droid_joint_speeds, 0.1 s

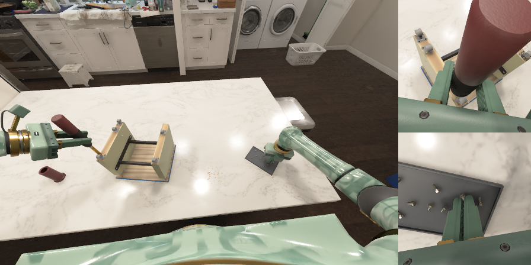R joints 20 44 -31 79 75 -91 61, 404 -403 16, 0 0 -100, -34 -94 0, 2. L joints -8 65 10 112 119 -66 -28, 430 340 295, 48 -63 -61, -80 -60 0, 29. Torso joints 410. Base. Camera 116 -8 680, 61 -6 -79, -11 -99 0

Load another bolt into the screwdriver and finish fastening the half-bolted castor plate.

[0.00, 0.03, 0.00, 0.07, 0.04, -0.06, 0.06, 1.00, -0.01, 0.02, 0.02, 0.01, 0.02, 0.00, 0.02, 1.00, 0.000, 0.000, 0.000, 0.00]
